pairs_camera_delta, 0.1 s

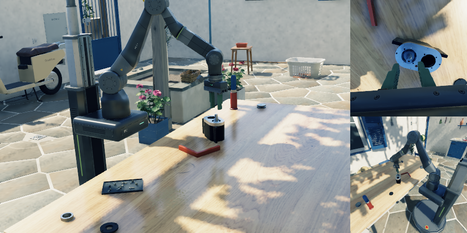R 191 -48 1912, 5 96 28, -62 -19 76, 37. Base. Camera 1441, -5 -96 -29

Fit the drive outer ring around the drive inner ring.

position x=+1 y=+0 z=+1 | base forward=+0 left=-8 turn_left=+0.0
